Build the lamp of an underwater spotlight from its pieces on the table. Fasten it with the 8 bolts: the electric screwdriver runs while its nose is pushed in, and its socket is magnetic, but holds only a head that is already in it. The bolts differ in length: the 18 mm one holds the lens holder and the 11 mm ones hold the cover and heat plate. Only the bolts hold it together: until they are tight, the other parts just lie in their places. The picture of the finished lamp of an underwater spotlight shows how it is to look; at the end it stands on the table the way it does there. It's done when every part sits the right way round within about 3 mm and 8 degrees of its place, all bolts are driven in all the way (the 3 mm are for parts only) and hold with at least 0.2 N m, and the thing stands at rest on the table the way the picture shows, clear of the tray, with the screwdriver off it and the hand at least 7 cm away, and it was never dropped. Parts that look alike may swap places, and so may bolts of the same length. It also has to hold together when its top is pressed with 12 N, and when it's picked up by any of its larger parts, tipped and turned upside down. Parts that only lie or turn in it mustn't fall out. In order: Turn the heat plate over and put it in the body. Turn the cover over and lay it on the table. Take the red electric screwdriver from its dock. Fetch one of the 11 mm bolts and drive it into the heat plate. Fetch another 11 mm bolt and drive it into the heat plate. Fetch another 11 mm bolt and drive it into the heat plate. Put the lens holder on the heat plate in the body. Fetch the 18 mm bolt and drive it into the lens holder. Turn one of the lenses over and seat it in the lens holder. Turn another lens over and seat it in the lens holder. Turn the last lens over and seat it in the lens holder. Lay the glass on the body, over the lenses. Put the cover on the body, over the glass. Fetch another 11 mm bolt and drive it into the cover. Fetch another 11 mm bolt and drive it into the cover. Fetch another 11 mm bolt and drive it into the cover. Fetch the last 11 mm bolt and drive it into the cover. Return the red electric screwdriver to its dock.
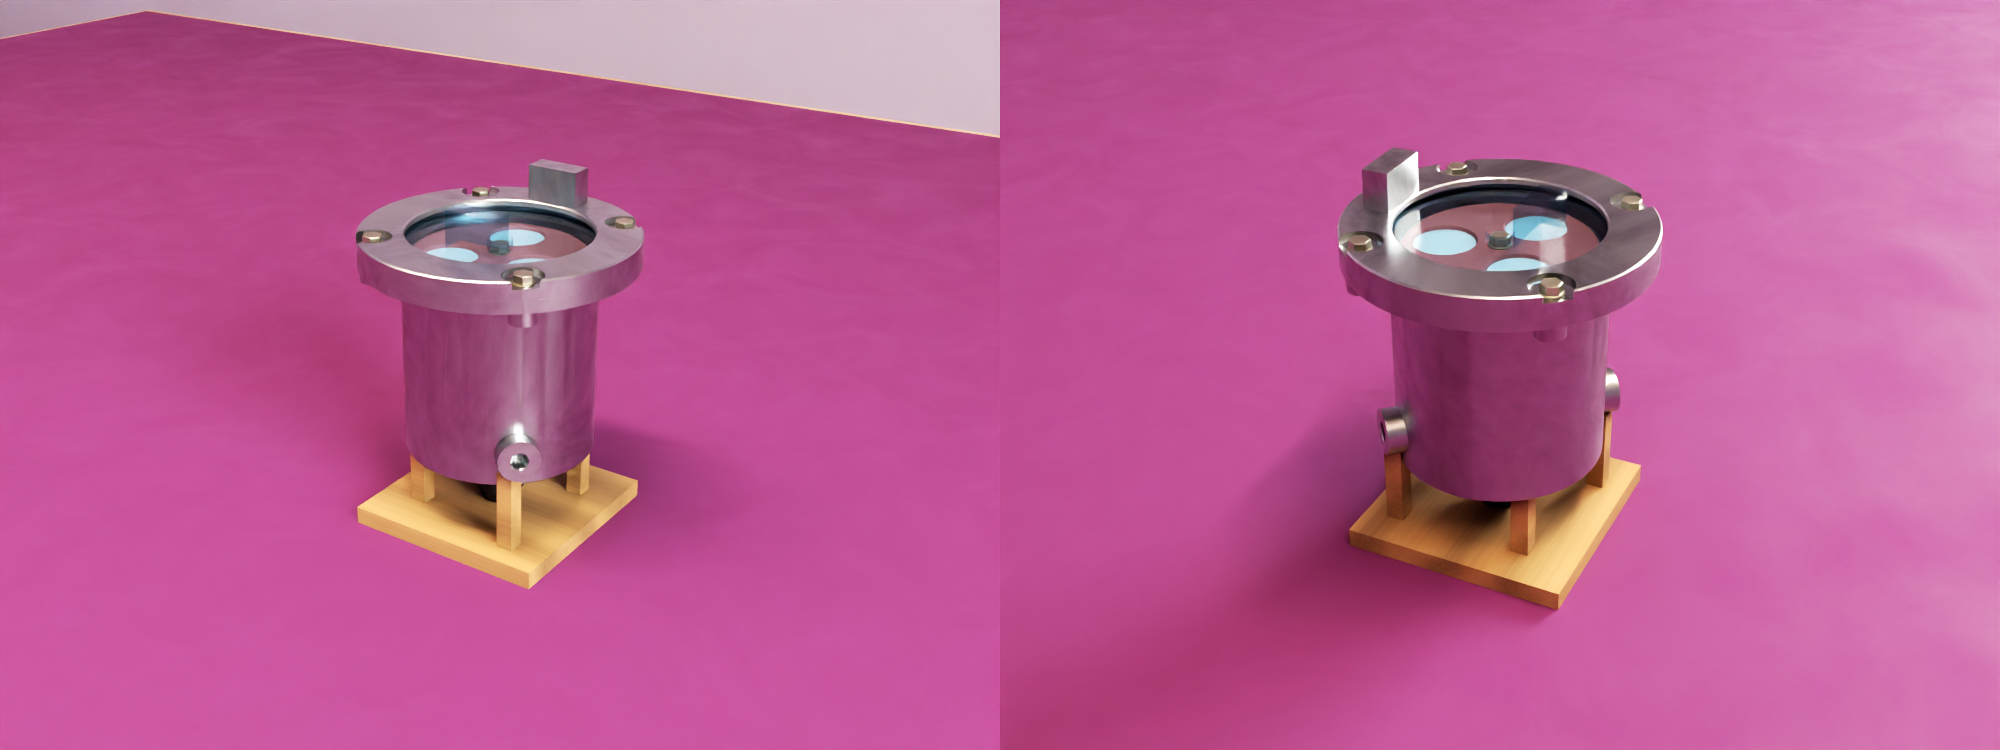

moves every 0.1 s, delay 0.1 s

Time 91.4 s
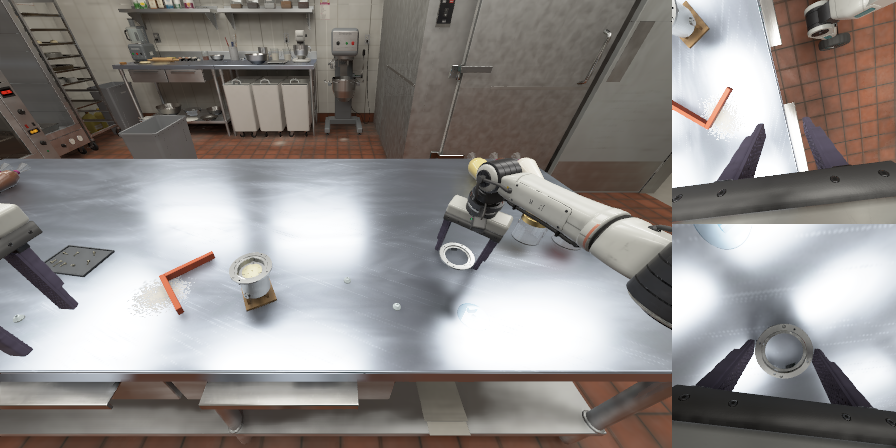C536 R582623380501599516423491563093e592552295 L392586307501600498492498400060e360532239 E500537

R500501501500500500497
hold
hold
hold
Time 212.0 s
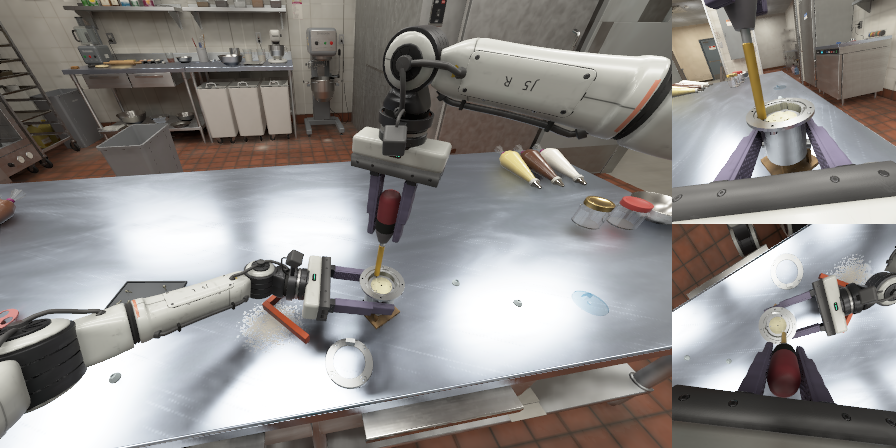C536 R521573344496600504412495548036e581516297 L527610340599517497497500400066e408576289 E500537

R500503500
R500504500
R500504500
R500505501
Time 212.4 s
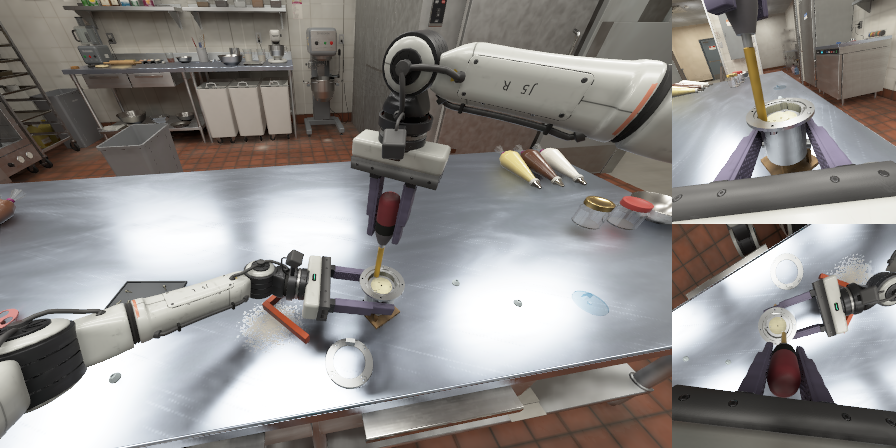C536 R521574344496600504413495548036e581516297 L527610340599517497497500400066e408576289 E500537

hold
R500505500
hold
hold
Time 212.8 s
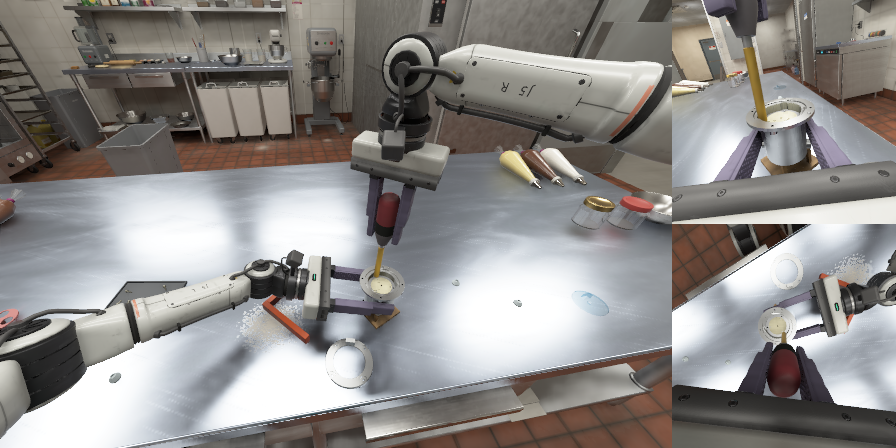C536 R521574344496600504413495548036e581516298 L527610340599517497497500400066e408576289 E500537

R501505501
hold
hold
hold
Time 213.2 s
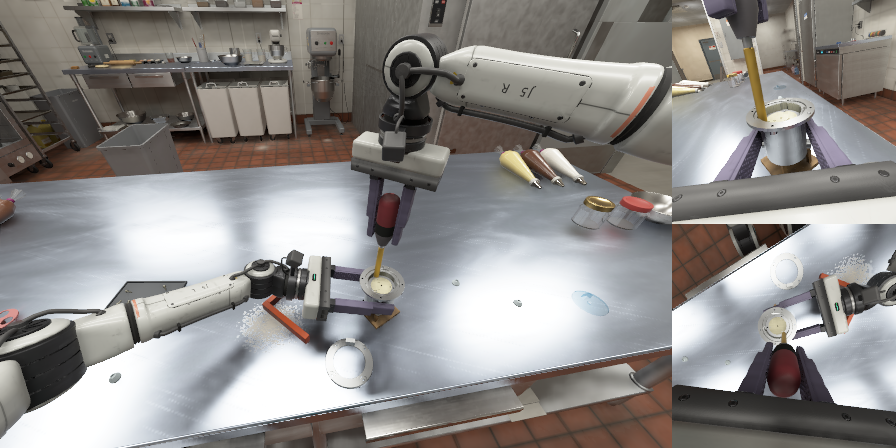C536 R521574344496600504412495548036e581517298 L527610340599517497497500400066e408576289 E500537

R500505500
hold
hold
hold
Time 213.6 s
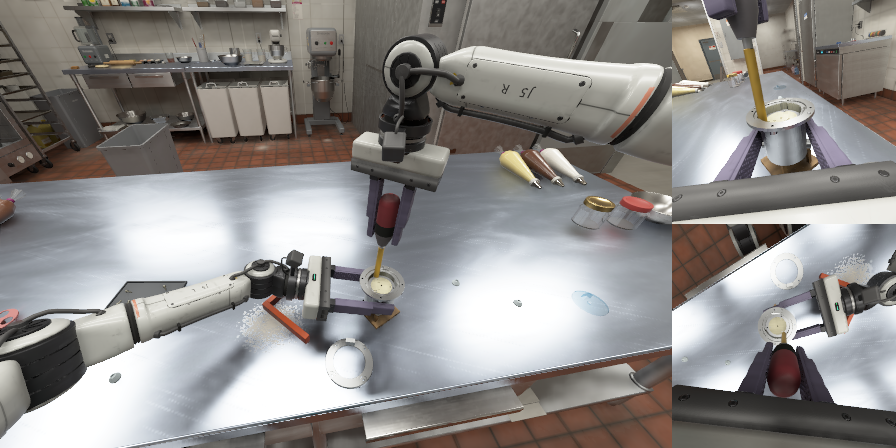C536 R521574344496600504413495548036e581517298 L527610340599517497497500400066e408576289 E500537

R501505500
hold
hold
R500505500
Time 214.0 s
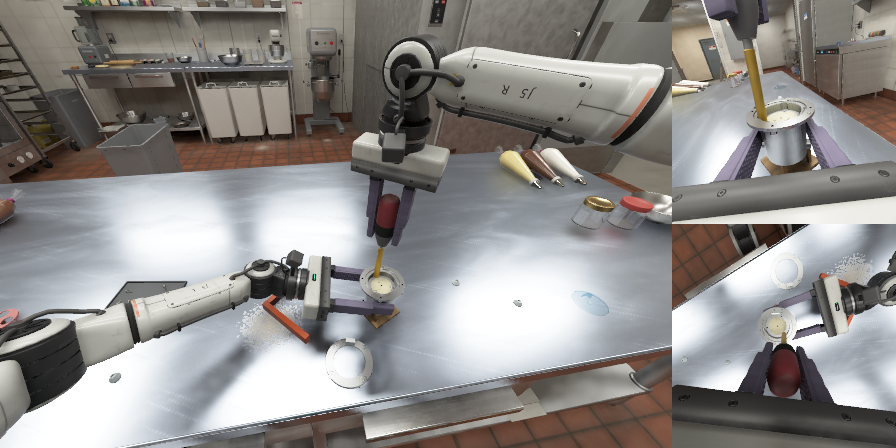C536 R521575344496600504413494548036e582517297 L527610340599517497497500400066e408576289 E500537

hold
hold
hold
R501505501
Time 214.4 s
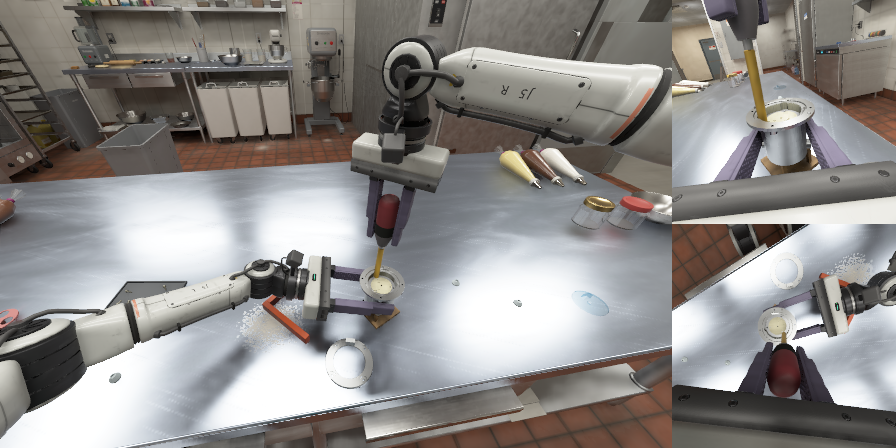C536 R521575344496600504413495548036e581517298 L527610340599517497497500400066e408576289 E500537

hold
hold
R500505500
hold
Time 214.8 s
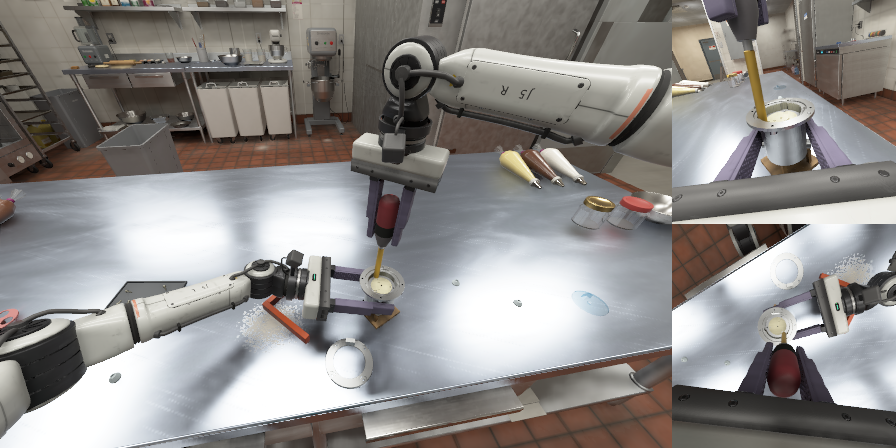C536 R521575344496600504412495548036e581517298 L527610340599517497497500400066e408576289 E500537

R500505500
R501506500
hold
hold
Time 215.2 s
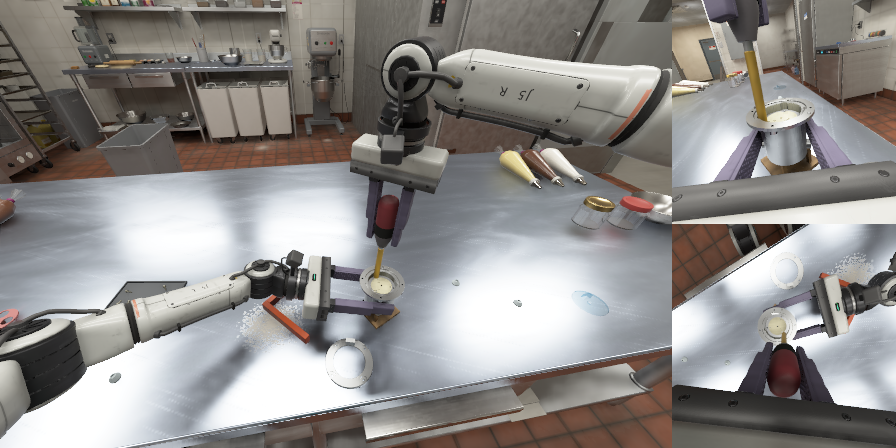C536 R521575344496600504412495548036e582517298 L527610340599517497497500400066e408576289 E500537

hold
hold
hold
R500506501
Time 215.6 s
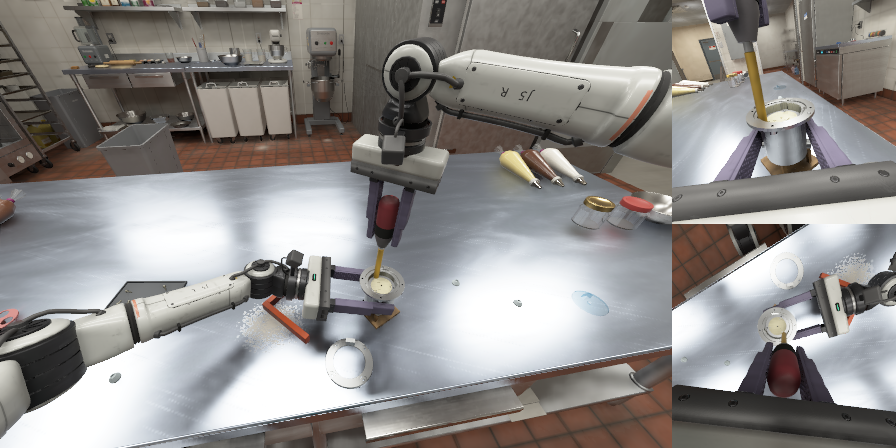C536 R521575344496600504412495548036e582517298 L527610340599517497497500400066e408576289 E500537

hold
hold
R501506500
hold
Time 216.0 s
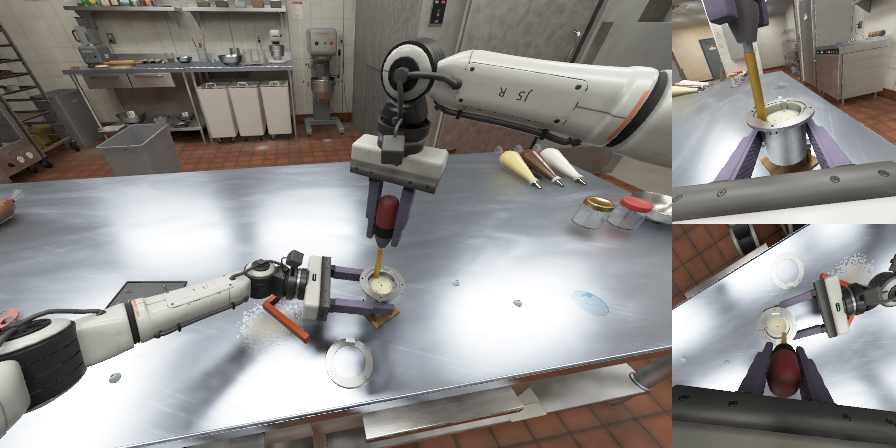C536 R521575344496600504412495548036e581517298 L527610340599517497497500400066e408576289 E500537

hold
hold
hold
hold
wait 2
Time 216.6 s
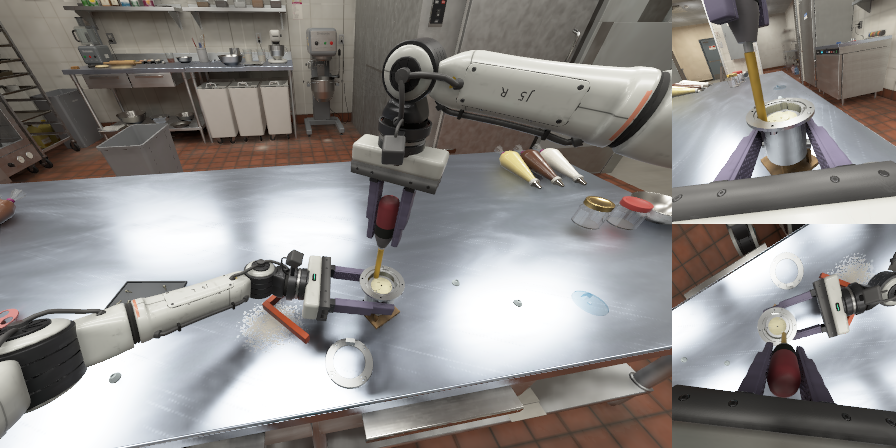C536 R521575344496600504412495548036e582517298 L527610340599517497497500400066e408576289 E500537

hold
hold
hold
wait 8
Re497546511
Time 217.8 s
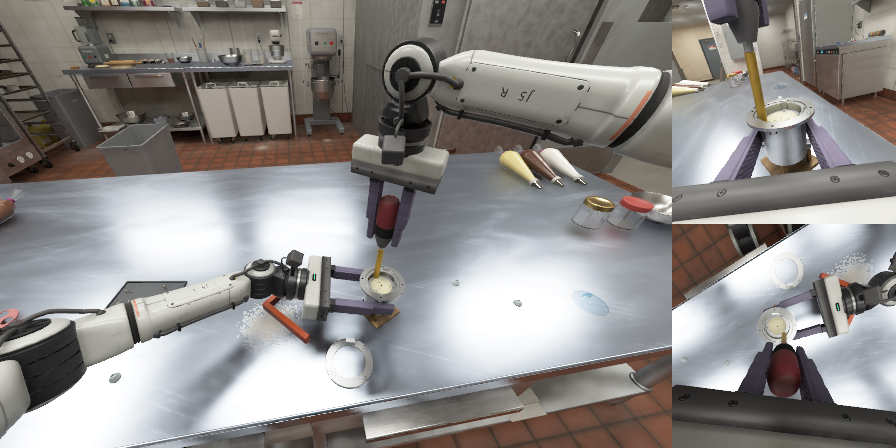C536 R521575344496600504412495548036e582517298 L527610340599517497497500400066e408576289 E500537

hold
hold
hold
hold
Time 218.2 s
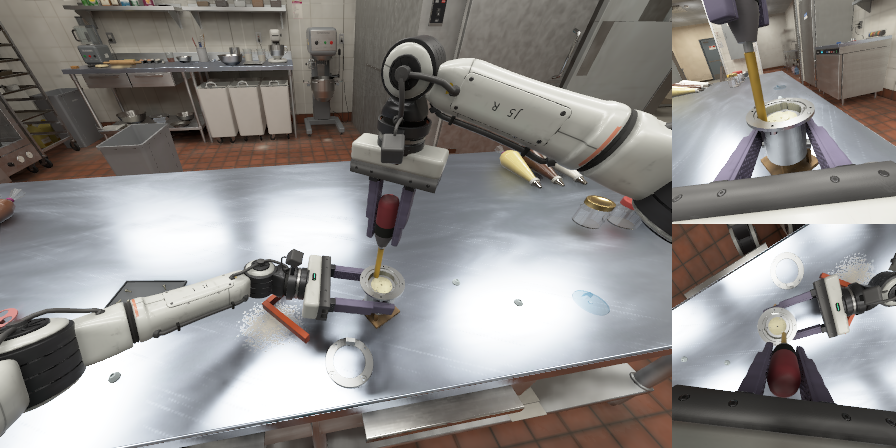C536 R521575344496600504412495548036e581527300 L527610340599517497497500400066e408576289 E500537

hold
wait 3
R501504500500499499500 L500501500
R501501500500497499500 L500503500
R501498500500496499500 L500506500
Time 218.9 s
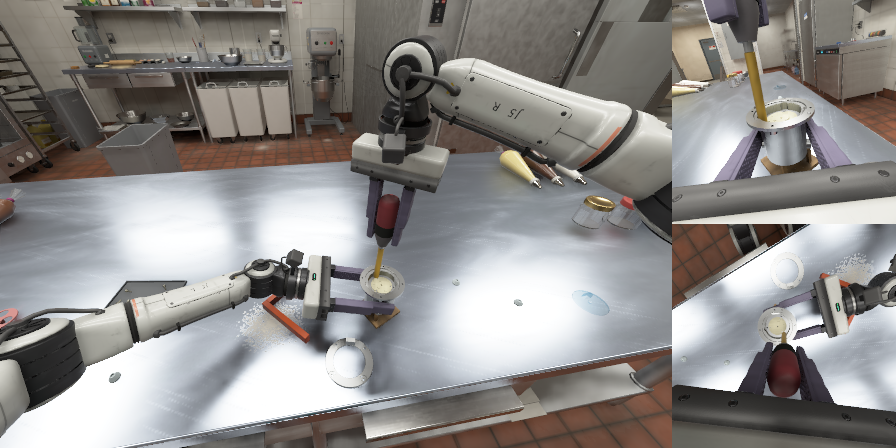C536 R521575344496600504412495547036e581527300 L527610340599517497497500400066e408576289 E500537

R501497500500497500500 L499509500
R501497500499498500500e500492499 L499511500
R501494500
R500492499e499489499
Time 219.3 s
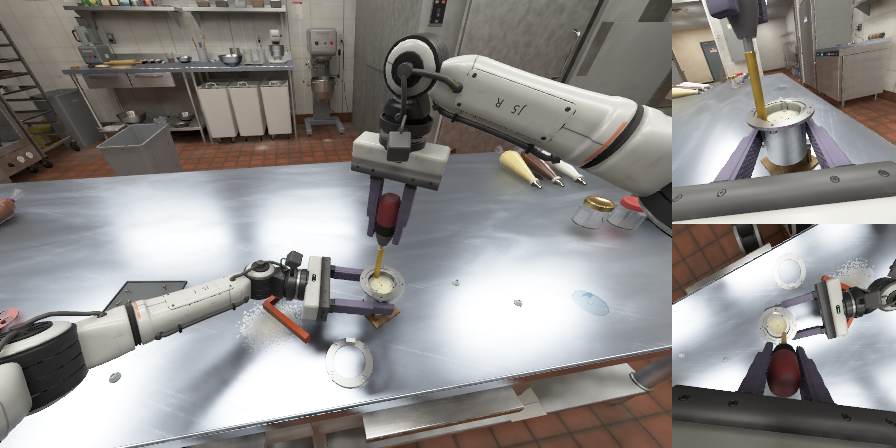C536 R521574344496600504410495543036e581526300 L527610340599515497497500400066e409577289 E500537

R500492499
R500496501
hold
hold
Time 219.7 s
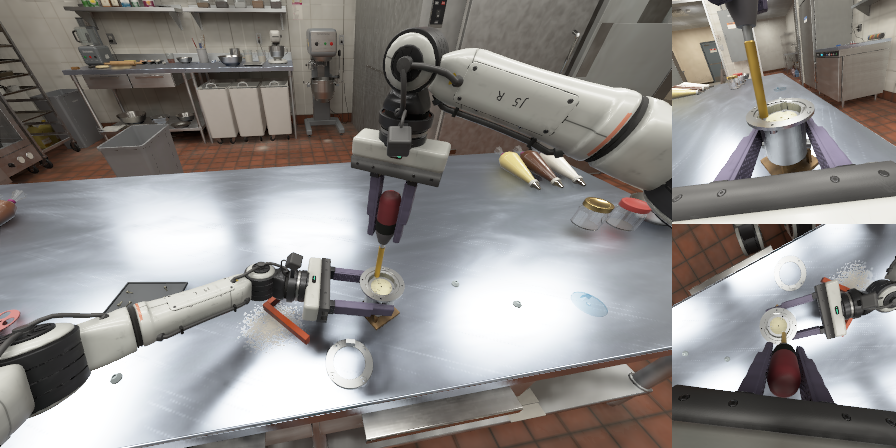C536 R521573344496600503410495543036e581524300 L527611340599515497497500400066e409578289 E500537

hold
hold
hold
hold
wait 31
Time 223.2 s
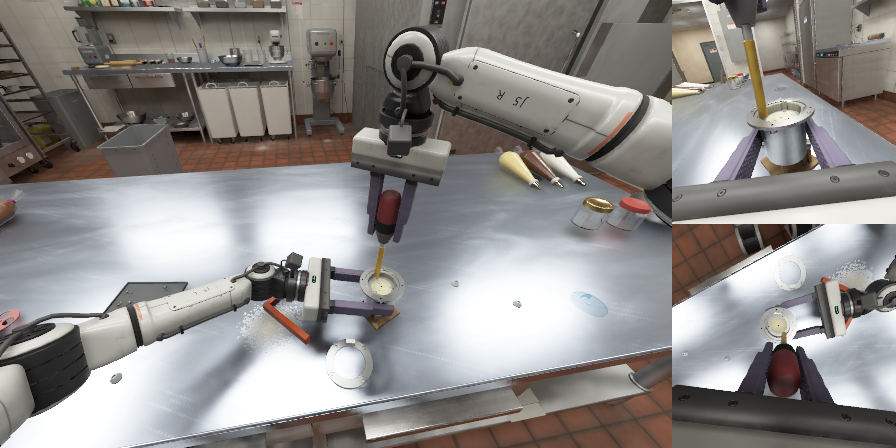C536 R521573344496600503410495543036e581524300 L527611340599515497497500400066e409578289 E500537

hold
hold
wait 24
R500495500 L500508500499500502520
R500488501 L500503500
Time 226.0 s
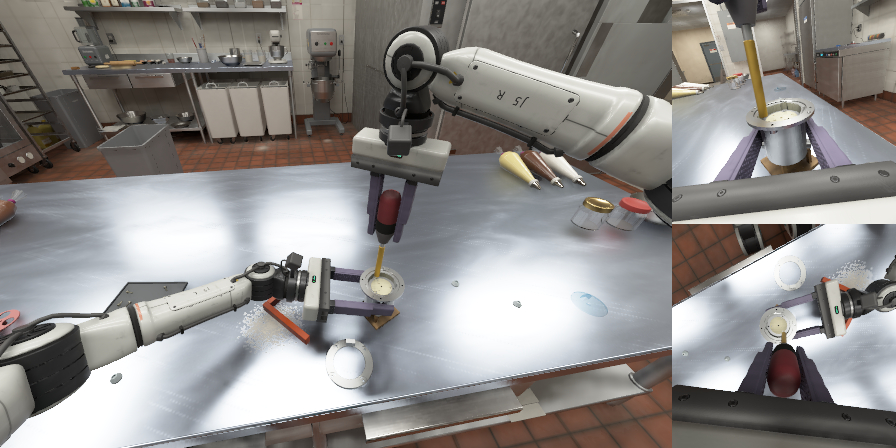C536 R521573344496600503410495543036e581524300 L527611340599515497497500400066e409578289 E500537

R499481500 L500501500
R496477498e493480496 L500500500
R487479496500501499500 L496499500e495496502
R476488495499502499500 L491498500
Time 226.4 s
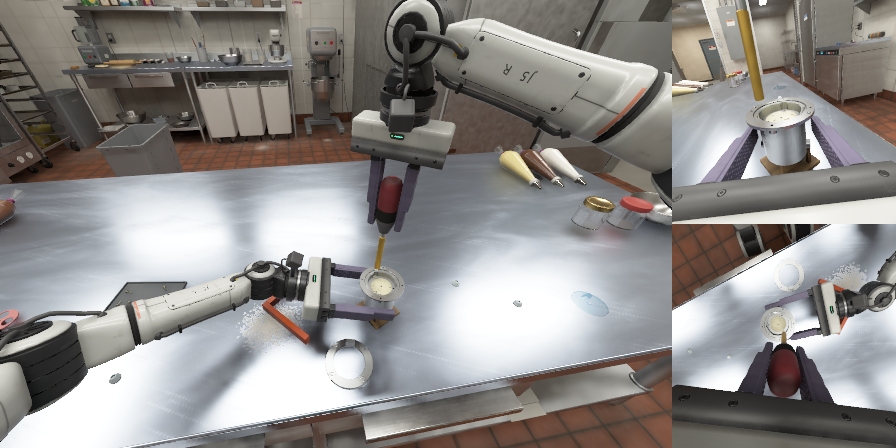C536 R520565343496600503410495543036e579518299 L527610340599516497497499400086e408577289 E500537

R468496494498502499500 L483497501
R465499493498502499500 L475496501
R469499493499502500500 L470494500
R476500495500502500500 L468494500
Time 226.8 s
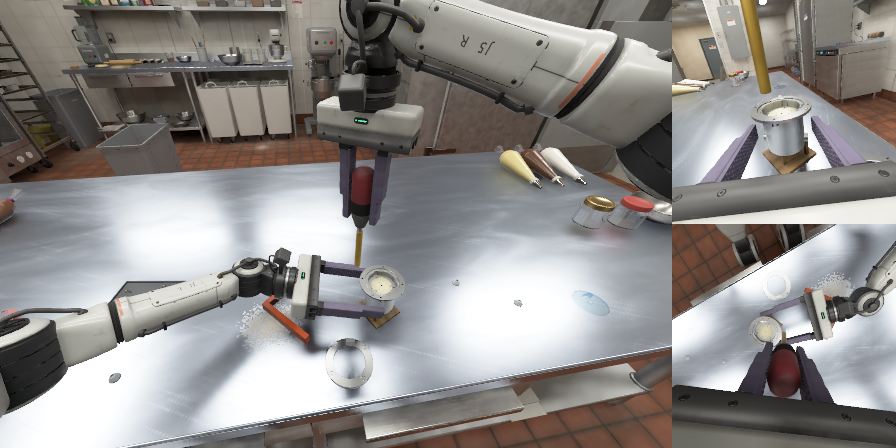C536 R507561341498600500411498546036e566515300 L519609340599517497497499400086e403574288 E500537

R486500497 L471495500498500501460
R494499499 L474497500494499503460
L472498501490498506460
L467499500487497508500
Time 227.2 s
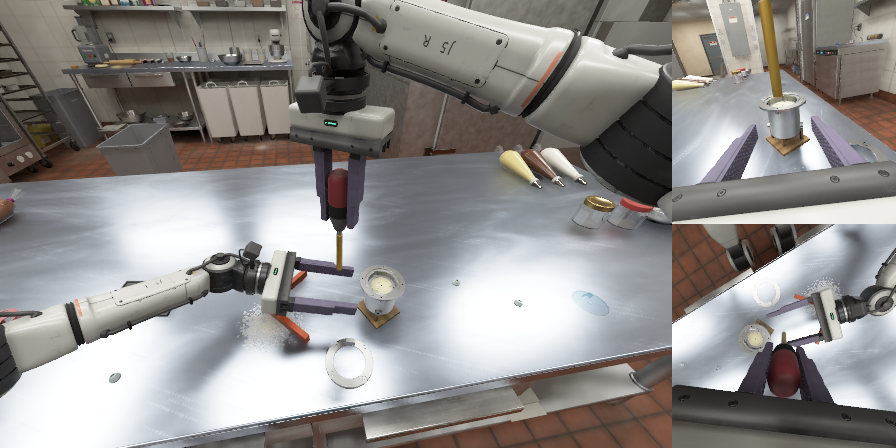C536 R500561340498600500412498548036e561514301 L506607340598519497498495400086e394570284 E500537

L459500501483496511460e478469495
L452501502480494513460
L448501503479492514463
L448503501478491515500
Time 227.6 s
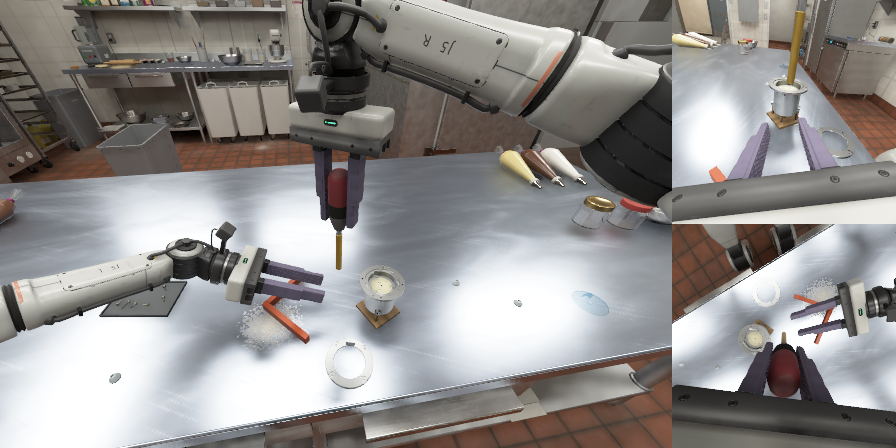C536 R500561340498600500412498548036e561514301 L488607341594534498508470405046e385558282 E500537

L449503501477489516500e486466492
L450503500478487517500
L451504501479486518500
L452505501479484518500
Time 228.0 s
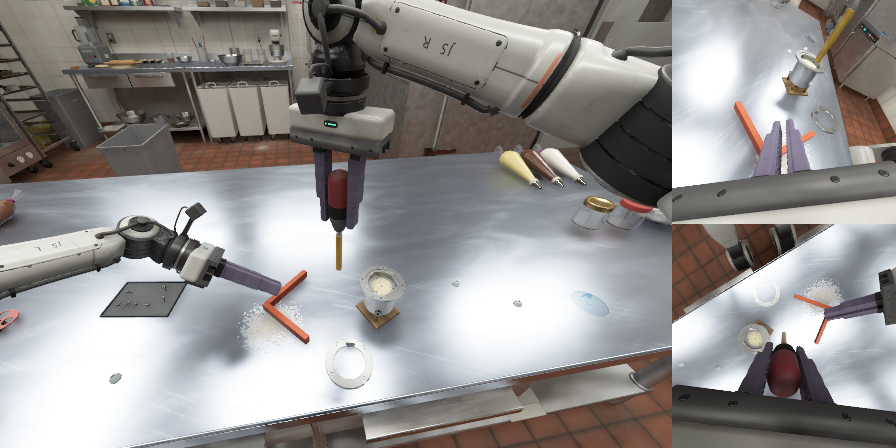C536 R500562340498600500412498548036e561515301 L465609341584554499534446423008e378545277 E500537

L454505503481483518500
L456505503482482518500
L457505503483481518500
L456506503485480519500e503479501
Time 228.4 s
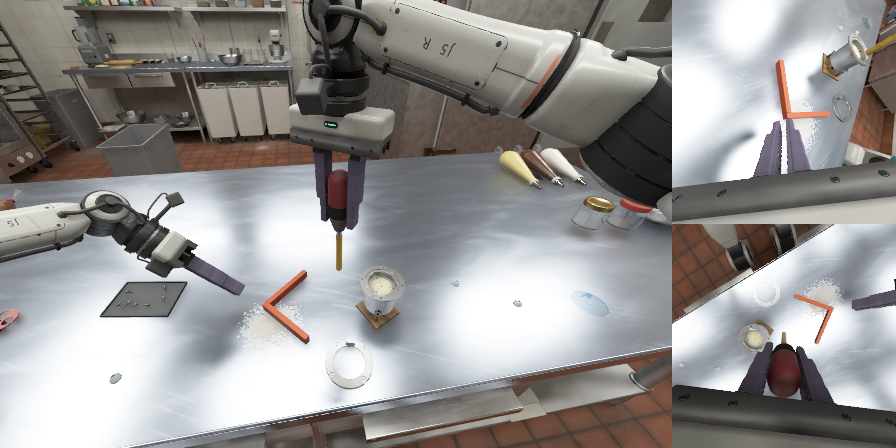C536 R500562340498600500412498548036e561515301 L444611342567575499566441454008e376535275 E500537

L457506502487479519500
L459506502488478519500e502489500
L460506502489477518500e501496501
L461506502491476518500e501497501
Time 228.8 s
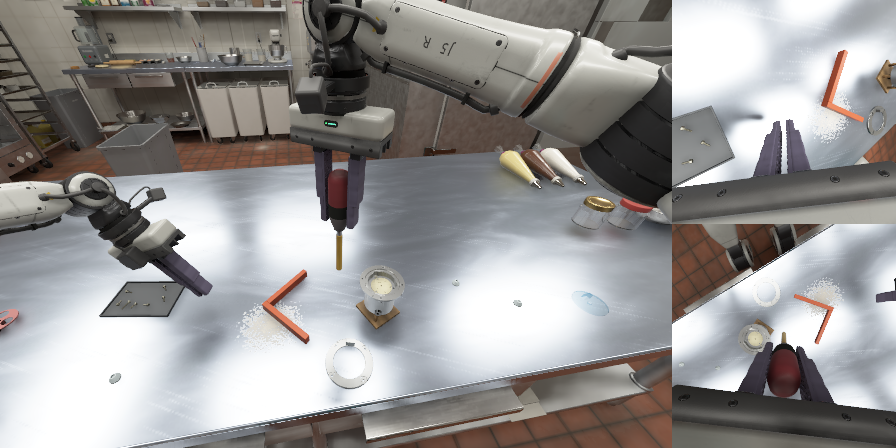C536 R500562340498600500412498548036e561515301 L425613343543590500590457491008e376528275 E500537

R500500500 L462506501493476519500e501499501
L463507501495476519500
L467509501497478517500e502501502
L473509500498483513500
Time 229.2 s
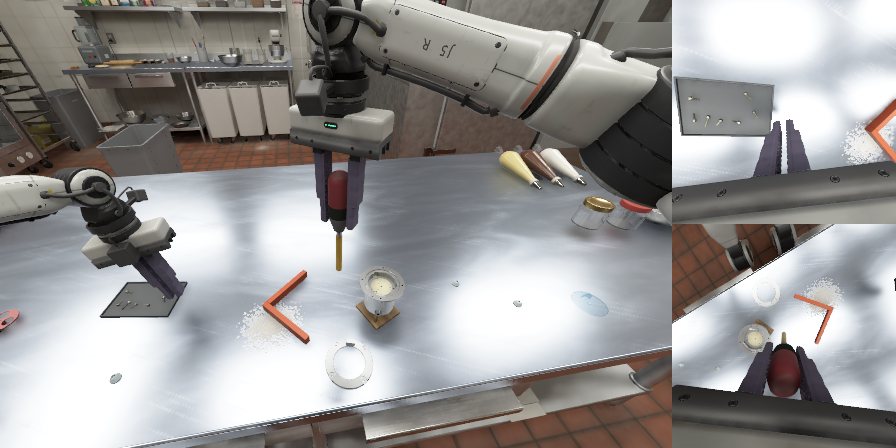C536 R500562340498600500412498548036e561515301 L407616343517599501594484530008e377527276 E500537

L482510500499489509500
L492510500
L498509499500499501500
hold
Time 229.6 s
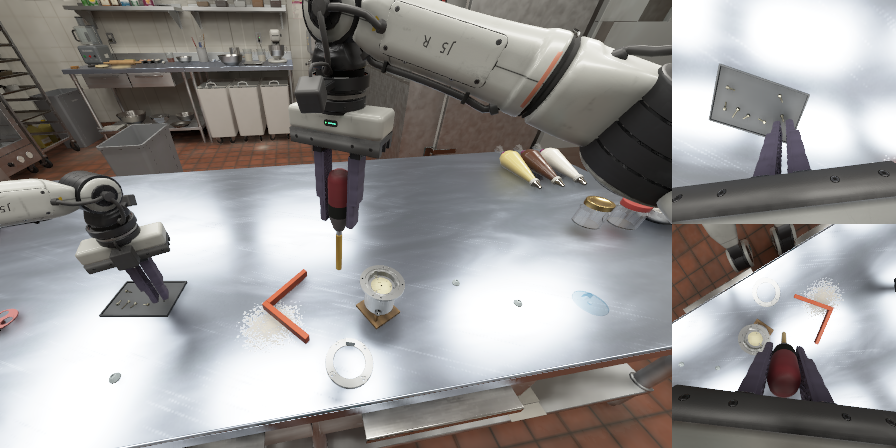C536 R500562340498600500412498548036e560514301 L399620343503600501589497546008e378528277 E500537

hold
hold
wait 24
L500502500
L500505499500498500500
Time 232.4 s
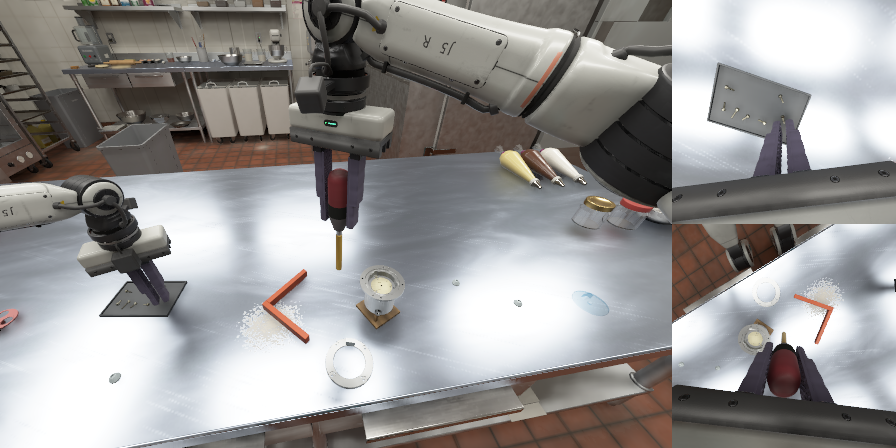C536 R500562340498600500412498548036e561514301 L399621343503600501589497546008e378528277 E500537

L500505499
L500504500
L500504500
L500504500
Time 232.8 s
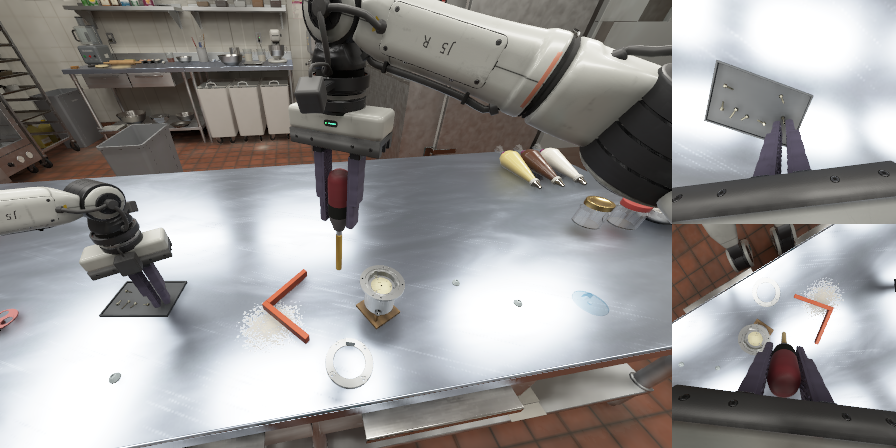C536 R500562340498600500412498548036e561514301 L399623343503600501588497548008e378529277 E500537

hold
hold
L500501500500500500492
hold
hold
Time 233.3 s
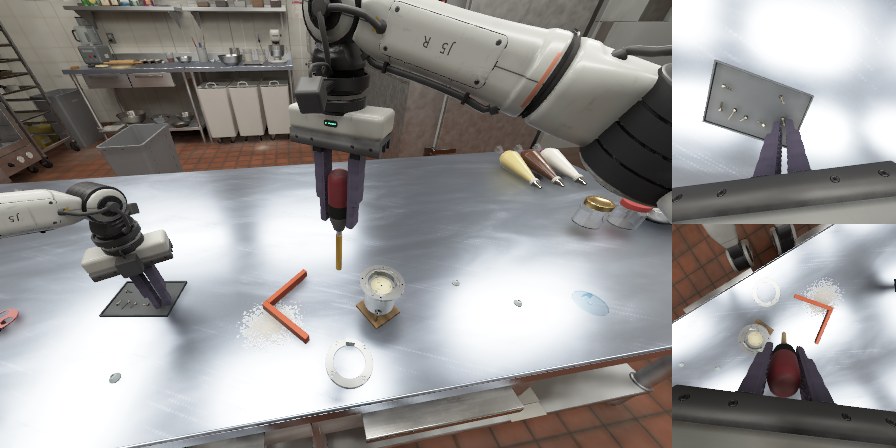C536 R500562340498600500412498548036e561514301 L399624343503600501588497548008e378529277 E500537

hold
hold
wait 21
L501499500
L501492500
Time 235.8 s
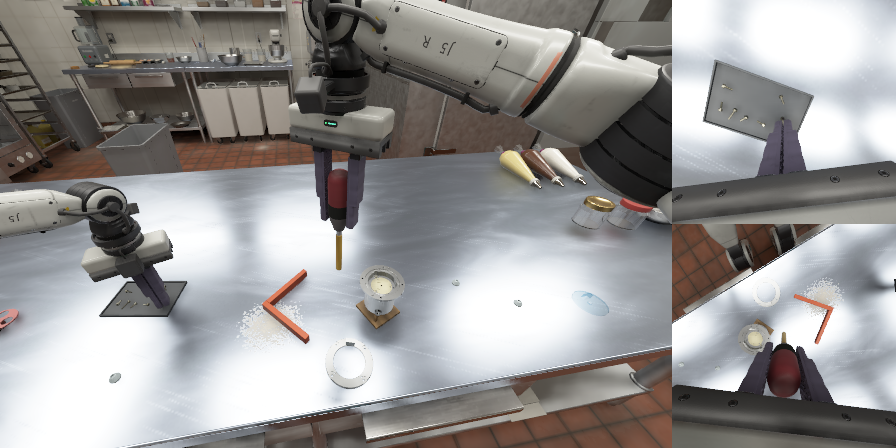C536 R500562340498600500412498548036e561514301 L399624343503600501588497548002e378529277 E500537

L504485500500502498500
L512485500500508494500
L521488499501515489500
L529490499503521485500
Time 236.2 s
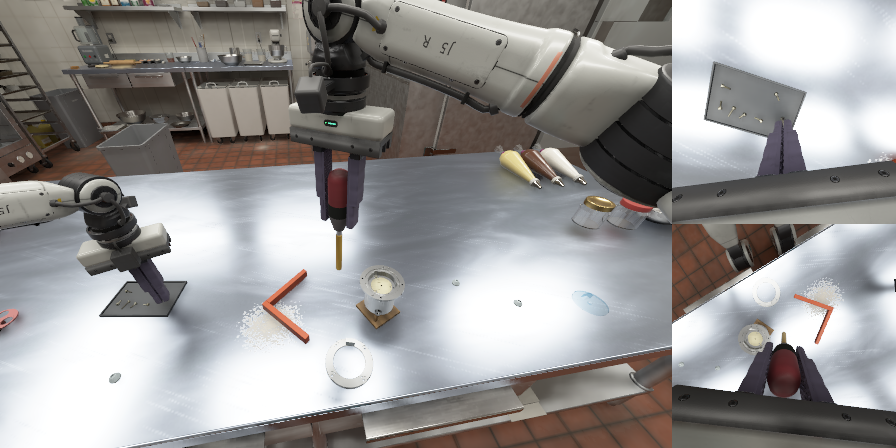C536 R500562340498600500412498548036e561514301 L402619343507600501590494543002e377528276 E500537

L534492498504523483500
L536493498506524482500
L536494499508524482500
L535494500509523482500
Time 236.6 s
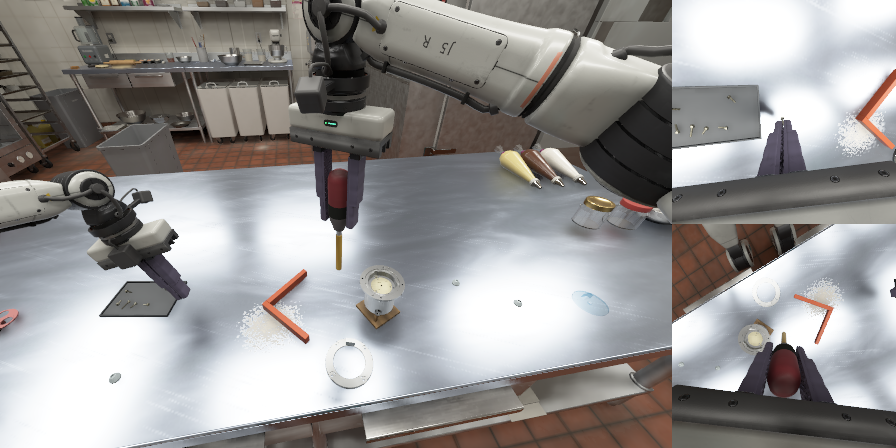C536 R500562340498600500412498548036e561514301 L416615343531595500595469509002e375532274 E500537

L535494500510522482500
L536495499512522482500
L536495499514521482500
L536494499516520482500
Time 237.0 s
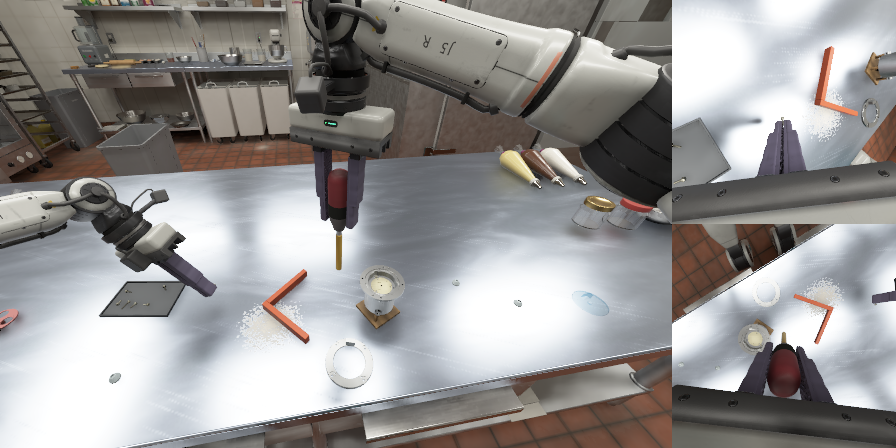C536 R500562340498600500412498548036e561514301 L432613343555584499580447471002e374538274 E500537

L537493499517519482500
L538493498518518482500
L538494498519517483500e504516503
L538495499520515483500
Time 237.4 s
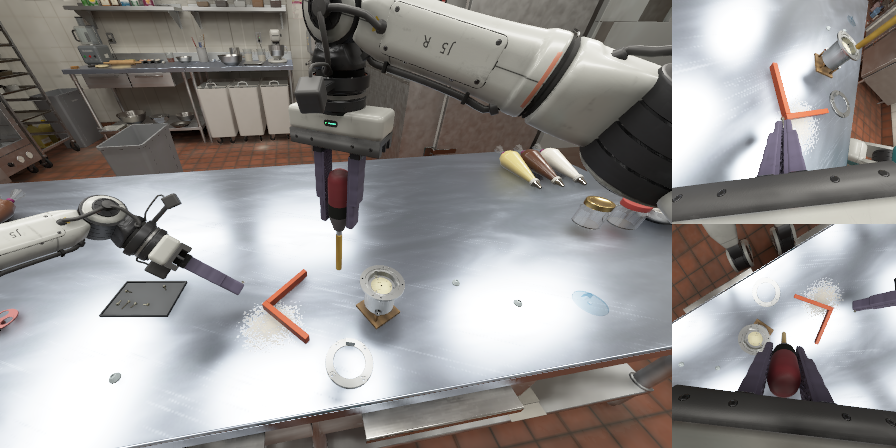C536 R500562340498600500412498548036e561514301 L449610342575566498550441437002e375545274 E500537

L539496498521514483500
L541497497522513483500
L542497497524512484500
L543498497525511484500
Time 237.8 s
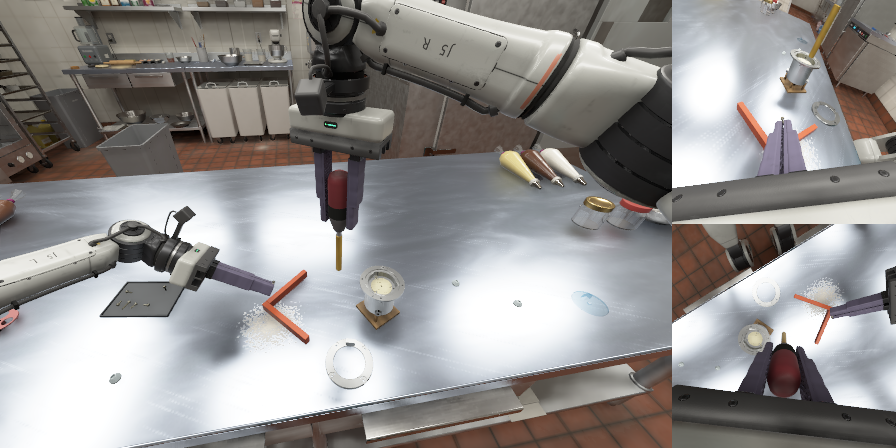C536 R500562340498600500412498548036e561515301 L467608342589545497520456412002e378555275 E500537

L543499498523509485500
L541501498520506488500e517524506
L538502498517504491500
L531502498511502494500
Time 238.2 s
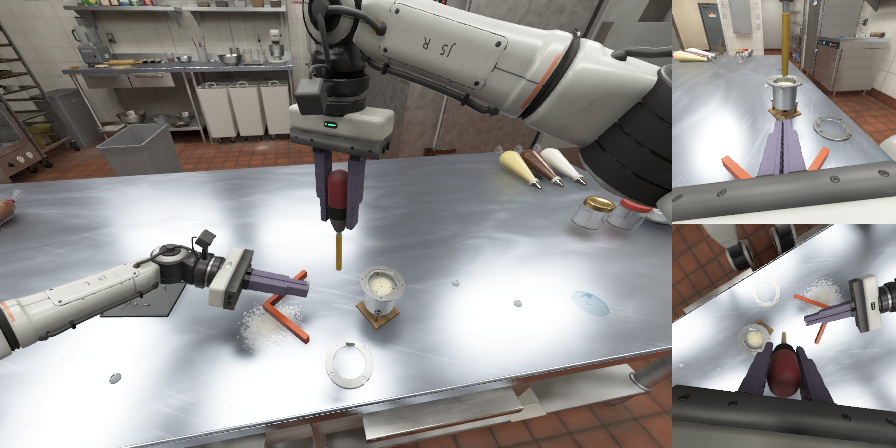C536 R500562340498600500412498548036e561515301 L486608340597526497500487401002e385567278 E500537

L524503498506501497500
L517503499
L513503500
L509502500500500500500
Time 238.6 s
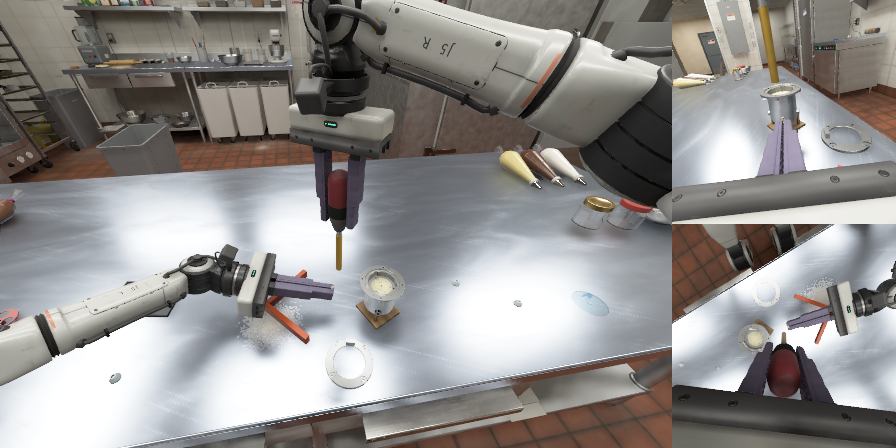C536 R500562340498600500412498548036e561515301 L497609340598520497497499400002e391573280 E500537

L506501500
hold
hold
hold
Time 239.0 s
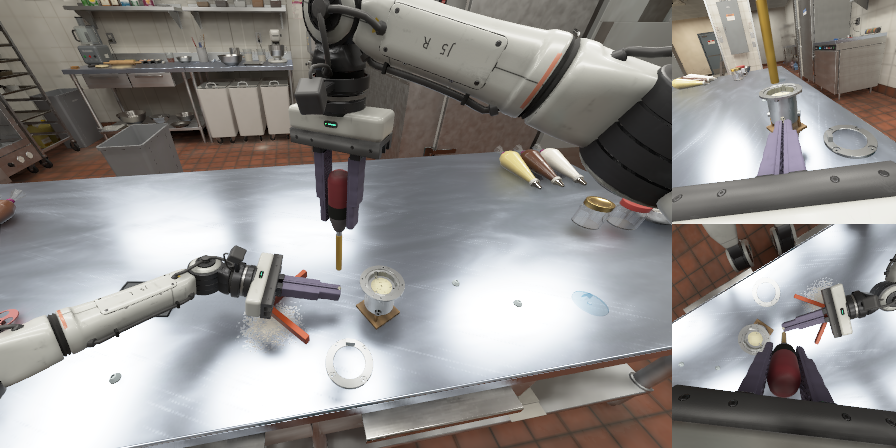C536 R500562340498600500412498548036e561515301 L500609340598520497497499400002e392573281 E500537

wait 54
R500503500
R500509500
R501518500
R502525500
